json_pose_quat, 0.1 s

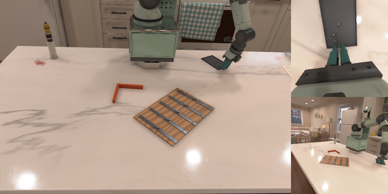R 72 430 18, -25 -13 -96, -54 84 3, 13. Camera 1155 -93 649, -78 5 -62, 3 100 4
{"arm": {"position": [0.072, 0.430, 0.018], "rotation": [0.141, 0.282, -0.949, 0.025], "gripper": 0.013}}

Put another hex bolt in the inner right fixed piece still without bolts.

{"arm": {"position": [0.070, 0.430, 0.020], "rotation": [0.103, 0.337, -0.936, 0.024]}}
